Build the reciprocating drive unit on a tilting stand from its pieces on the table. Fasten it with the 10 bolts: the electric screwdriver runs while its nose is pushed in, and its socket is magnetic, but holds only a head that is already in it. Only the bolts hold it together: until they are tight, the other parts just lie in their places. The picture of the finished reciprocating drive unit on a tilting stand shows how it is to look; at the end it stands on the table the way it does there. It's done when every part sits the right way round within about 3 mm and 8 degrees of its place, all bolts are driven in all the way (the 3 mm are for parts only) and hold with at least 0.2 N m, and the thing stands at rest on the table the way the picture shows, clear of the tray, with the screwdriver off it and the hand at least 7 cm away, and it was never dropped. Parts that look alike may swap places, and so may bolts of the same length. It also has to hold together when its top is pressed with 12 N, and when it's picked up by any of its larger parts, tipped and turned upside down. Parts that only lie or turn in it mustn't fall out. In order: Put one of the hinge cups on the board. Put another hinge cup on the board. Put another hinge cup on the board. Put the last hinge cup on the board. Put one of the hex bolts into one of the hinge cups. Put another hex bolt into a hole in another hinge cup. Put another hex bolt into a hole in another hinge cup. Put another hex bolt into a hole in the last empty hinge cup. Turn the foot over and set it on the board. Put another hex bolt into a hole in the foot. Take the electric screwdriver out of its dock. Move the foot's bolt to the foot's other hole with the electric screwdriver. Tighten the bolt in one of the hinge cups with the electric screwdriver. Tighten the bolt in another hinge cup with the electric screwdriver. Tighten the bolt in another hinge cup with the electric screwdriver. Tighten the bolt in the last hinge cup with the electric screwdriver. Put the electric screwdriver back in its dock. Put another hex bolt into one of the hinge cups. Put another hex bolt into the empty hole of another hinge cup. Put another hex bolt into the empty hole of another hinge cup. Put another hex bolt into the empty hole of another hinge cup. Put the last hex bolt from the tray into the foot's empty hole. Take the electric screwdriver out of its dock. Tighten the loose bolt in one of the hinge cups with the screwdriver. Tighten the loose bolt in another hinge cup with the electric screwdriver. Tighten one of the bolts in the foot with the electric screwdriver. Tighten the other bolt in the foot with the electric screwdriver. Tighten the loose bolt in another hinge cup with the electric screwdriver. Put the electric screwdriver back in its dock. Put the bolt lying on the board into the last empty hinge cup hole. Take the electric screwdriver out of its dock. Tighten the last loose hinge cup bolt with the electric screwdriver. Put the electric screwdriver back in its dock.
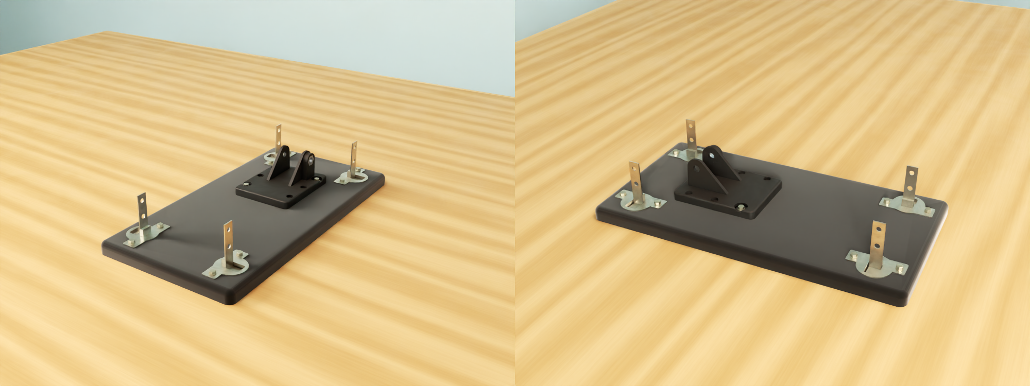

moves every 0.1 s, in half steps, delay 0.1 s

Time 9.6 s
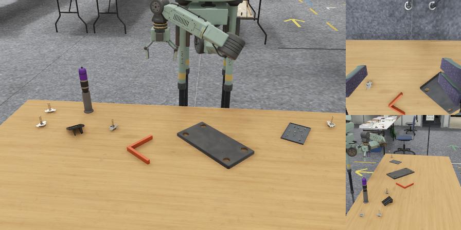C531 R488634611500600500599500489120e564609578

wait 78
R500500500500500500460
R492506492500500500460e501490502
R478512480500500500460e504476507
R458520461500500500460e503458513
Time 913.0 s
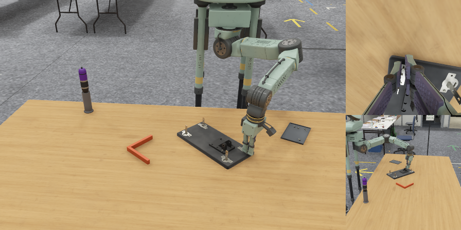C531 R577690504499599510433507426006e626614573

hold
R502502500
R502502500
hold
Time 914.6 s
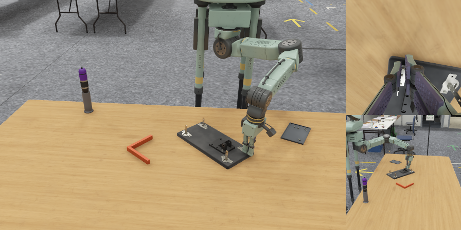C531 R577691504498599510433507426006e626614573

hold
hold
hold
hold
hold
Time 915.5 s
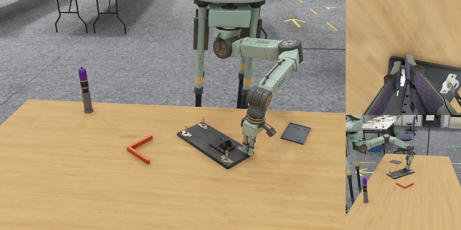C531 R577691504498599510433507426006e626614573

hold
hold
hold
hold
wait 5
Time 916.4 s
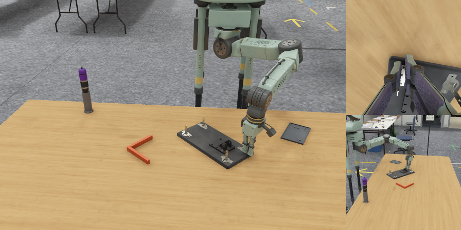C531 R577691504498599510433507426006e626614573

hold
hold
hold
hold
R500502500
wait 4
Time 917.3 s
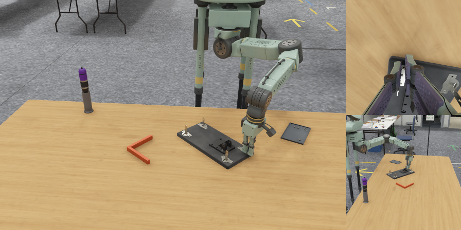C531 R577691504499599511433507426006e626614573

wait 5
R500504500
hold
hold
hold
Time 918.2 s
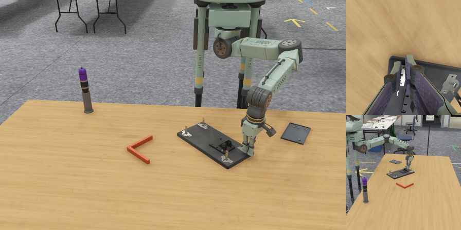C531 R577691504499599510433507426006e626614573

R500502498
hold
hold
hold
hold
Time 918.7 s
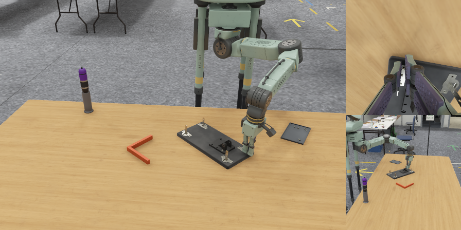C531 R577691504499599511433507426006e626615572

hold
hold
hold
hold
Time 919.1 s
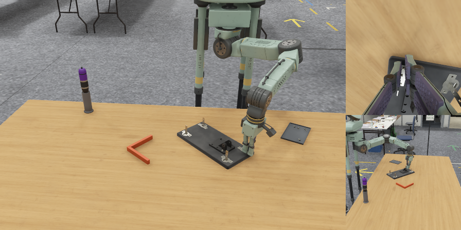C531 R577691504499599511433507426006e626615572

hold
hold
hold
hold
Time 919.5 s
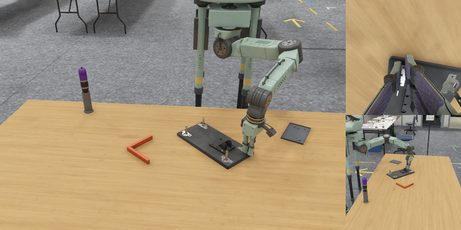C531 R577691504499599511433507426006e626615572

hold
hold
hold
hold
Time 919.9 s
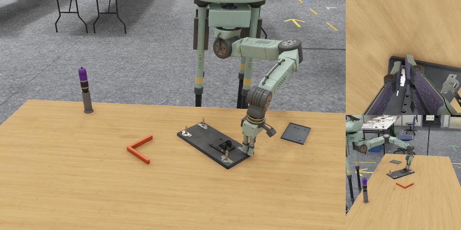C531 R577691504499599511433507426006e626615572

hold
hold
hold
hold
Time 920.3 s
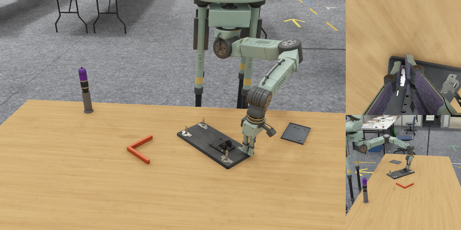C531 R577691504499599511433507426006e626615572

hold
hold
hold
hold
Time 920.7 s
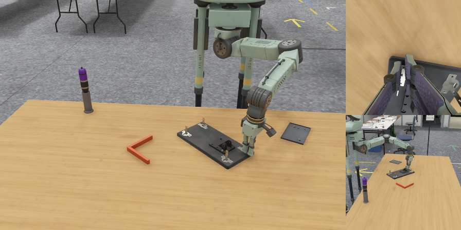C531 R577691504499599511433507426006e626615572

hold
hold
hold
hold
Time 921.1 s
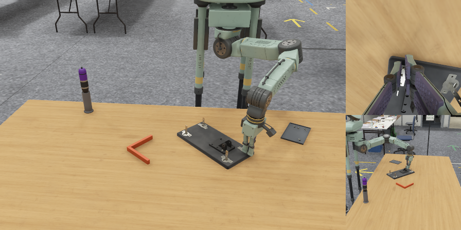C531 R577691504499599511433507426006e626615572

hold
hold
hold
hold
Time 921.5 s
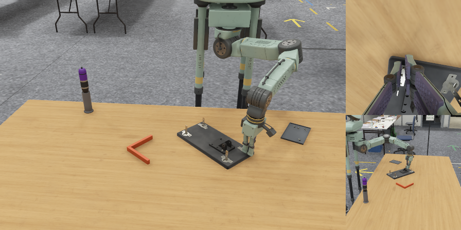C531 R577691504499599511433507426006e626615572

hold
R500502500500500500515
R500502500500500500504
hold
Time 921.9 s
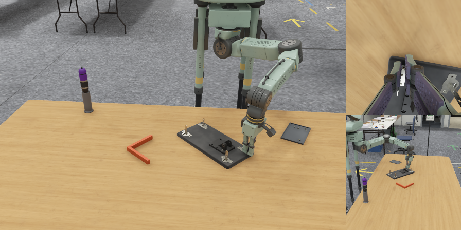C531 R577691504498599511433507426008e626615572

R498498500
R498490500
R499476498
R498456500
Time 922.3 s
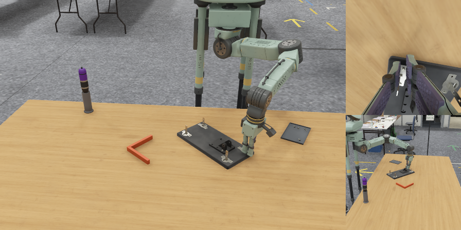C531 R576689504499599511433507426010e626614573

R500438502e498464508
R504432507500494500505
R517442514499484498500
R535464525499468496500
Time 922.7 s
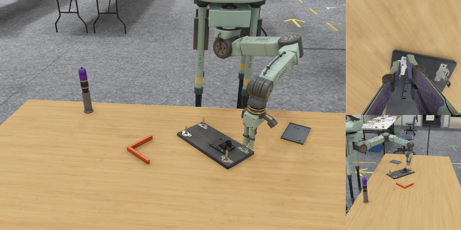C531 R578676506499600510436507423015e627607575

R553486536499452496497e538470546
R565502545499440496500
R568510552499434494500
R569512554499432494500e556506565
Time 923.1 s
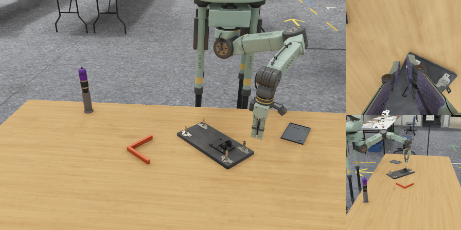C531 R588675513499600508465507406012e636602586

R572510551499432494500
R574510549499430496500
R573510547497430495500
R571510548497434495500e541508570
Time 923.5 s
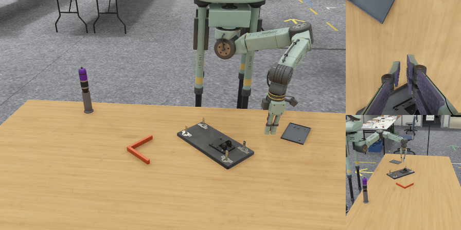C531 R603677523499600506514506401012e646602600

R573508553499432496500
R575508556499432498500
R577508556499430498500e523484576
R575512554499432498500e523498574
